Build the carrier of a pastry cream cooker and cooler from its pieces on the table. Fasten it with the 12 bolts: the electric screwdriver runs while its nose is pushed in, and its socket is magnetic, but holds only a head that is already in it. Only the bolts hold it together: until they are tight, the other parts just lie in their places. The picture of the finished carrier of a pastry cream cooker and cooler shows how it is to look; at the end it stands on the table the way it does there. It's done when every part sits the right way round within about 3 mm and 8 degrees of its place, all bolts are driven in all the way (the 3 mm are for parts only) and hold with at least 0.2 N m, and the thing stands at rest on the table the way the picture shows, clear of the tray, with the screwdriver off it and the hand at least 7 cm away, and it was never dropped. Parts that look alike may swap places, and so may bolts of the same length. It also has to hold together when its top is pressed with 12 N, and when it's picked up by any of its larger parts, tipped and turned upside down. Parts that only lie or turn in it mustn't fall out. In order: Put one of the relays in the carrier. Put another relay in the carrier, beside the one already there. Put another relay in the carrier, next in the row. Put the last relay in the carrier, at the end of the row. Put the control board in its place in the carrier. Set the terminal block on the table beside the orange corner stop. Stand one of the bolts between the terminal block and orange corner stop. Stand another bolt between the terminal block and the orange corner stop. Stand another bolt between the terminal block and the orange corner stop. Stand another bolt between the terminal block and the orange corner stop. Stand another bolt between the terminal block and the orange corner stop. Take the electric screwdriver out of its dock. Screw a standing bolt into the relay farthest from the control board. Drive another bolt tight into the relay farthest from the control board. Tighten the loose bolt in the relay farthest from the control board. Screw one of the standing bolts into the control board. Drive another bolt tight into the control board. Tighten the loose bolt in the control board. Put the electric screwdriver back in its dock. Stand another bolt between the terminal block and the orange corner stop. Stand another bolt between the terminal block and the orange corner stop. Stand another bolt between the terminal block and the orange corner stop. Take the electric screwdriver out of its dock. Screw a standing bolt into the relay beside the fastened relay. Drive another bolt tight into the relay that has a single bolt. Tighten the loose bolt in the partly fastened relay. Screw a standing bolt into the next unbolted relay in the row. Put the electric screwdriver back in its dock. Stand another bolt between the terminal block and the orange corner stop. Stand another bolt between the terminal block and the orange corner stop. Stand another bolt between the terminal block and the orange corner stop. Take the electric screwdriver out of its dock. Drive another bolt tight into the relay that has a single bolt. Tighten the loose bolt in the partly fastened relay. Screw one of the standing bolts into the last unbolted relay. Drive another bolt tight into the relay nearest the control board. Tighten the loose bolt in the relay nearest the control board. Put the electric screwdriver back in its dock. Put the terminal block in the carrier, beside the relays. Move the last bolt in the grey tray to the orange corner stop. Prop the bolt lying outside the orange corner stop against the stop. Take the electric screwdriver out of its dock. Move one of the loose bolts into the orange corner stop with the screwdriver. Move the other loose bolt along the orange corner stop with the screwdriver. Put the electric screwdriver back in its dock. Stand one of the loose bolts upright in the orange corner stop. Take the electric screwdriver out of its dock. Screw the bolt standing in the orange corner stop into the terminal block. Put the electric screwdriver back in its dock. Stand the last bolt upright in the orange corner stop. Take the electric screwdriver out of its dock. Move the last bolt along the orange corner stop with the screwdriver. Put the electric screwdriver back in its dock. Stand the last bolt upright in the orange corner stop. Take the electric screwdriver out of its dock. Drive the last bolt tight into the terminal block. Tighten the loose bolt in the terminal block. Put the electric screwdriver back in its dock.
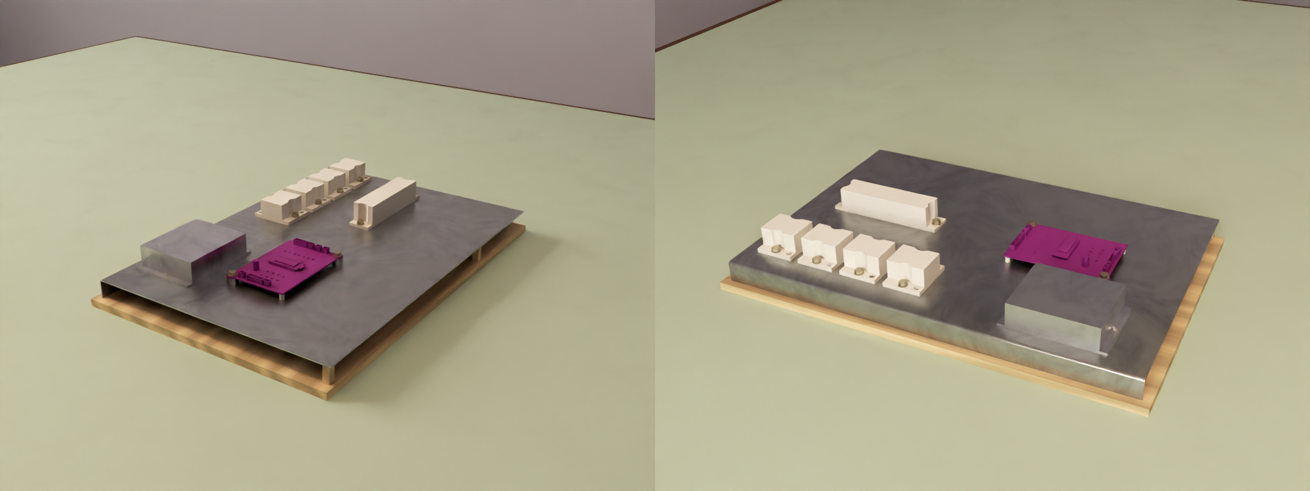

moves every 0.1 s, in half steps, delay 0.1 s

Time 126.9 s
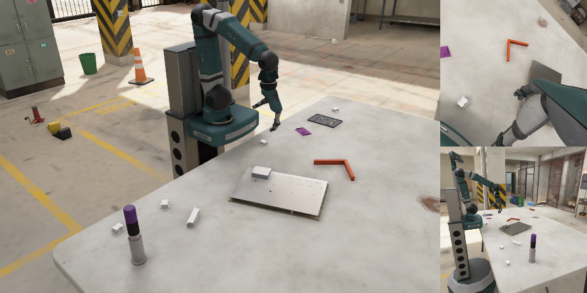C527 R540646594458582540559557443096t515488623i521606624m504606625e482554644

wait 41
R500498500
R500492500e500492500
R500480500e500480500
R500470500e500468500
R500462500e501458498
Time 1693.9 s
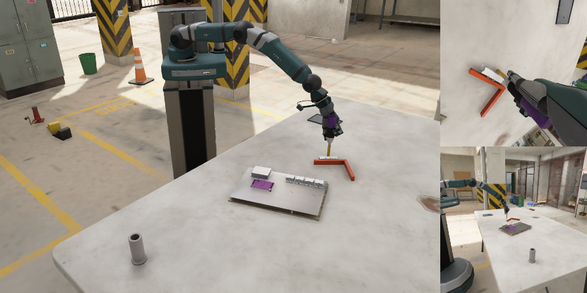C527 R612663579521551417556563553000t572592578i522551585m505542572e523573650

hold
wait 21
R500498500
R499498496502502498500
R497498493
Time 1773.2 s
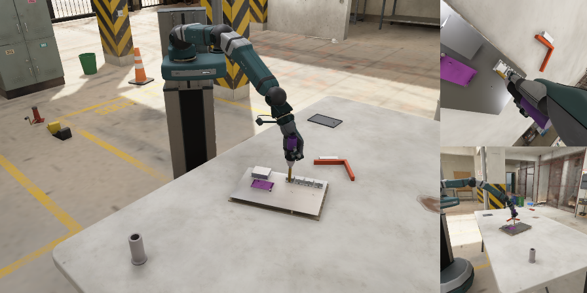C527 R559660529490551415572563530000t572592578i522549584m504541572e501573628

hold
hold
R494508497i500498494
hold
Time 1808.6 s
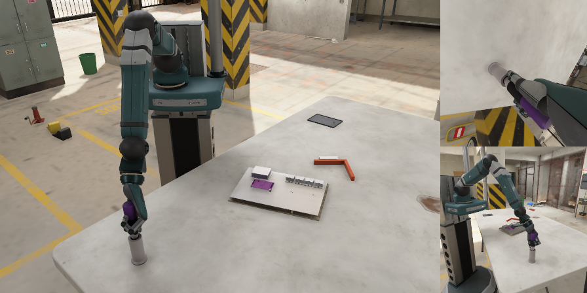C527 R425661446437552442574562475000t572592578i522548584m505541572e442543533

R502512502
R500500500
R500498502
hold
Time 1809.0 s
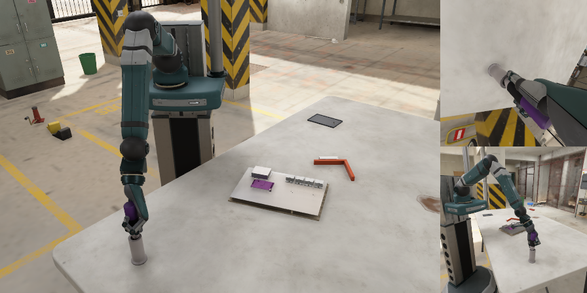C527 R426662446438552442574562476000t572592578i522548584m505541572e442543533

hold
R498498500
hold
hold
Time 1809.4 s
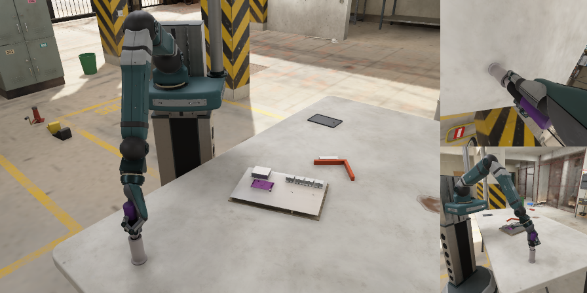C527 R425661446437552442574562475000t572592578i522548584m505541572e442543533

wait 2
R500500500500500500500t493503502i500498495m500502494
Rt503493507i500502507m500502499
Rt511461524i499520527m500511523
Rt497425536i500560530m500544542
Rt463399533i499572518m499580536
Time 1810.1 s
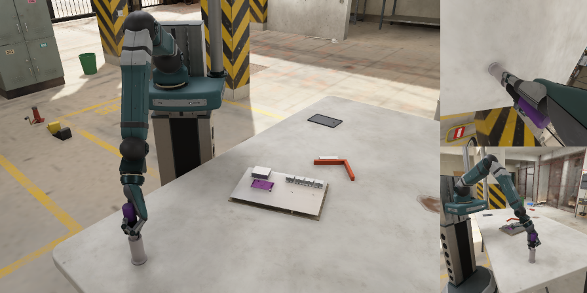C527 R425661446437552442574562475000t581574591i521556602m507545584e442543533

Rt439410513i500557500m498574517
Rt447441496i500526492m501546497
Rt468469489i500513493m501517495
Rt486486490m501510495
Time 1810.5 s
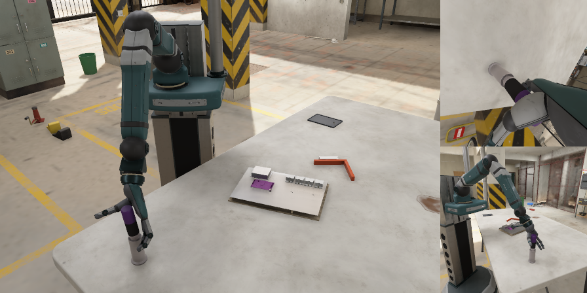C527 R425661446437552442574562476096t526473614i521623611m503622612e442543533

Rt493493494
Rt495496494
Rt501498495
R504498504t499500499
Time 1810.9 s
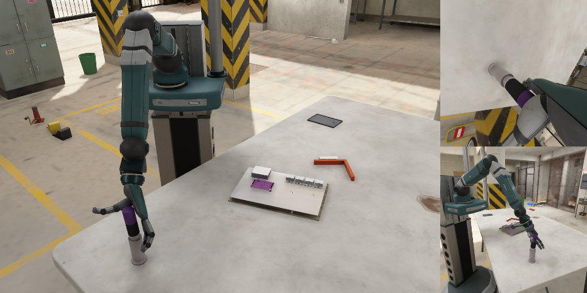C527 R425661446437552442574562475096t515463606i521629607m504630608e442543533

R510492510
R513488515t498500501
R515486515500498500500
R519482517500496500500
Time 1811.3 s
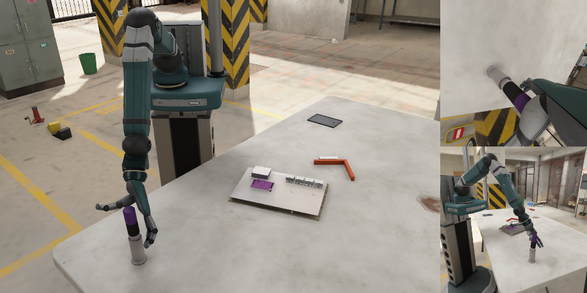C527 R428659449438552441575562476096t515463606i521630607m504630608e443540535

R529476527500494500500
R537468535500492500500
R538468540500492500500
R537468537500494500500
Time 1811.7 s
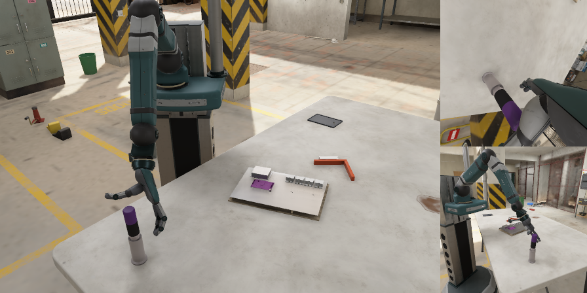C527 R434654454441552438576562479096t515463606i521630607m504630608e446535539

R537468535500494500500
R535470533500494500500
R529476527500494500500
R519484517
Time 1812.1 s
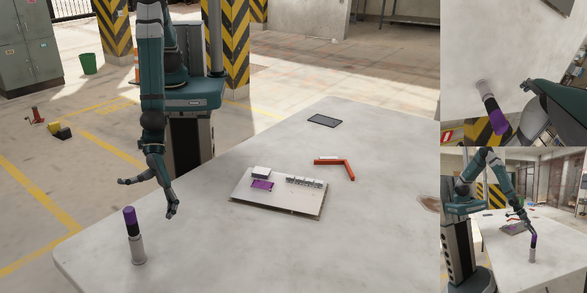C527 R443647463444551435577562483096t515463606i521630607m504630608e450525547

R510492506502498500500
hold
R500500500500500500500
hold
hold
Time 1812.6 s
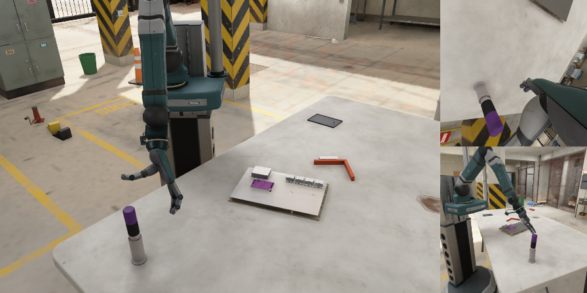C527 R444646463445552435577562484096t515463606i521630607m504630608e450524548

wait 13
Rt500501501i499499502m500497502
Rt501506506i498493507m499475507
Rt502514512i496484513m500435498
Rt500519514i495481513m501424477
Rt498519511i496483510m502441462
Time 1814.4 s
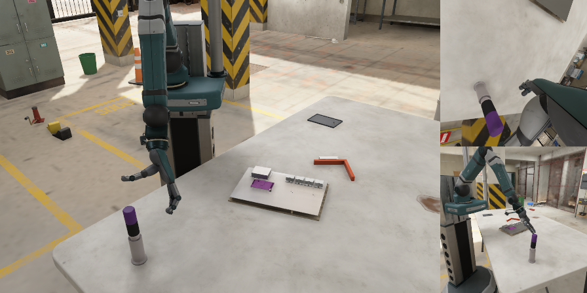C527 R444646463445552435577562484096t516472615i518621616m504587614e450524548

Rt500512506i498488505
Rt500507503
Rm501498494
Rm501499497
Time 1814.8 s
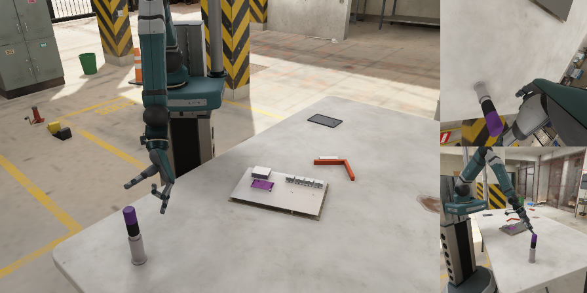C527 R444646463445552435577562484074t515487623i515606623m506545578e450524548

hold
Rm500499499
hold
R506500500t500505501i500494502
R530504503500500496500
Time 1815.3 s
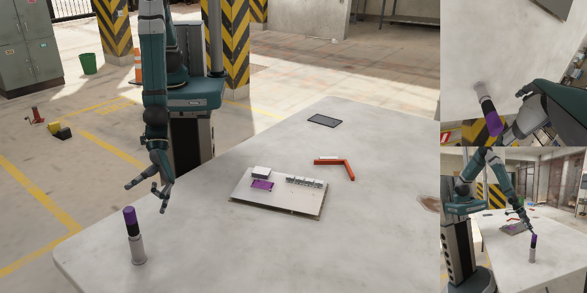C527 R444646463445552435577562484071t515488623i515605623m506544575e450524548

R556510506500500490500
R578514513500500488500t500502500
R591516520503500486500
R599516524503500484500
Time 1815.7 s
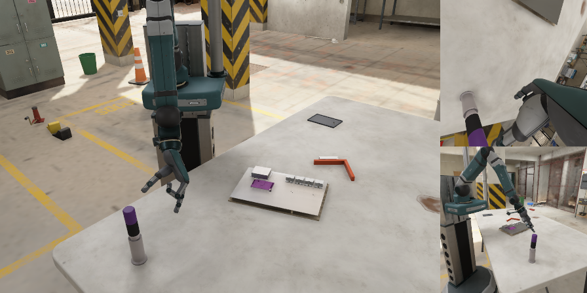C527 R460649466449557435582555485063t515494624i515599625m506544575e457525547

R599514526503500484500
R599514528505500484500
R601514532505500484500
R601514532505500484500
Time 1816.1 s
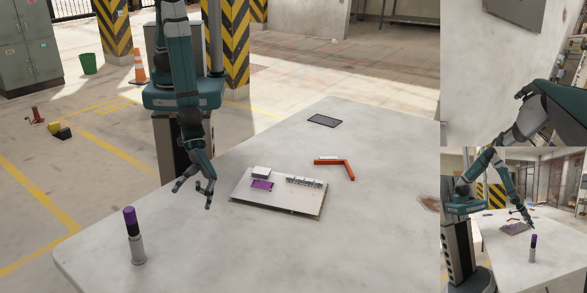C527 R478652471455564437587547486062t515494624i515599625m506544575e464526548

R599516532505498486500
R597516536507498486500
R596516540507500486500
R596514544507500486500
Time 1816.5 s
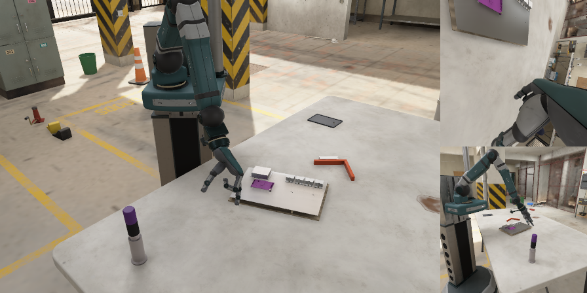C527 R502656479464571440592537488062t515494624i515599625m506544575e476528550

R596514546507498486500
R594516552509498486500
R592518556509500486500
R590518558509500486500
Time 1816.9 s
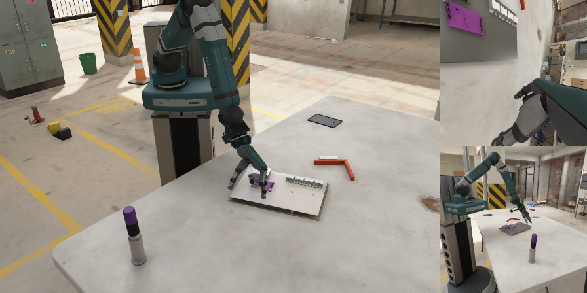C527 R522660490472578444596528490062t515494624i515599625m506544575e485531553

R588516560508498488500
R586512561510498488500
R586510561510500488500
R586512561510500488500
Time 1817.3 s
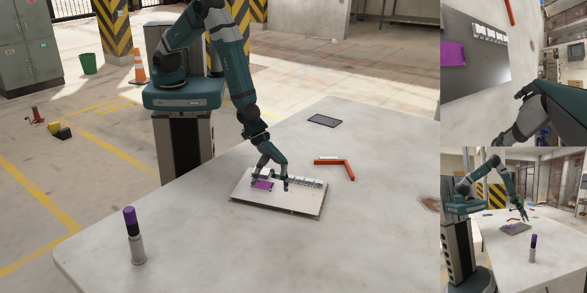C527 R538662501478583449597521492062t515494624i515599625m506544575e492533557

R584516563510500488500
R579518567512500490500
R577516569512500490500
R573514573512500490500
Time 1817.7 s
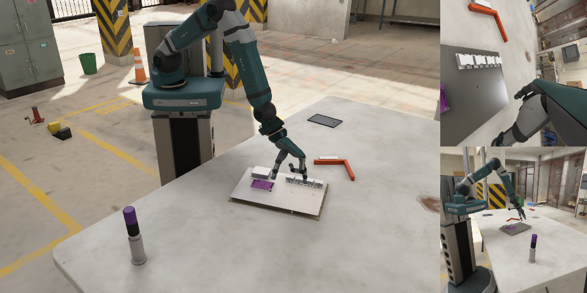C527 R557667517485589458599514494062t515494624i515599625m506544575e503537563

R573514575512500490500
R571516577512500492500
R569516579512500492500
R569516581512500490500
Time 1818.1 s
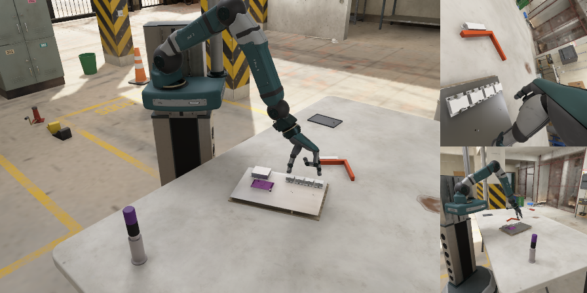C527 R573670533490594466600508495062t515494624i515599625m506544575e511541570

R565516585512500492500
R561514584514500493500
R557516586514502495500
R555516586514502495500
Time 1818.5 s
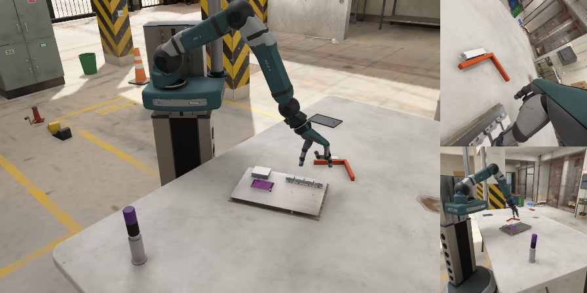C527 R586674551495597476600504494062t515494624i515599625m506544575e518545578

R553516588514502495500
R549514586514502495500
R543512582512502494500
R535508569510502496500
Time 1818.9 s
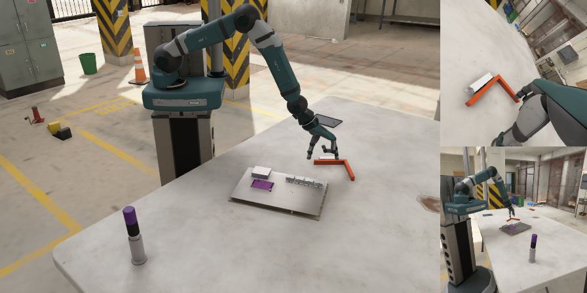C527 R596677567497599485600502493062t515494624i515599625m506544575e522549585

R530508559510502498500
R526510555508502496500
R524512551508500496500
R515520537
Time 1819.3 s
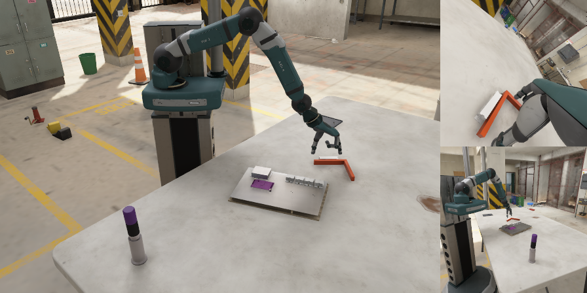C527 R603679581499600492600500492062t515494624i515599625m506544575e526553592

R507524522504500500500
R502516512
hold
R500498502500500498500
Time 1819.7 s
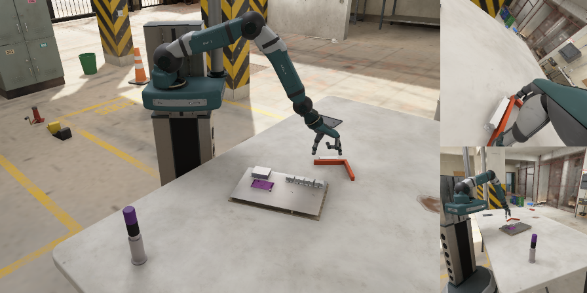C527 R604683584499600494600501492062t515494624i515599625m506544575e527556593

hold
R500500500
hold
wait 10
R502502500
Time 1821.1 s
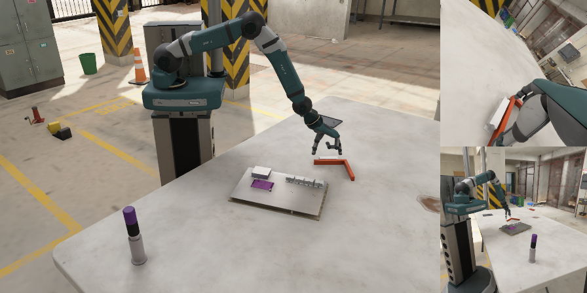C527 R604683584500600494600500492062t515494624i515599625m506544575e527556594

R506508506500498500500
R512514510
R512520510500498500500
R510522508500498500500
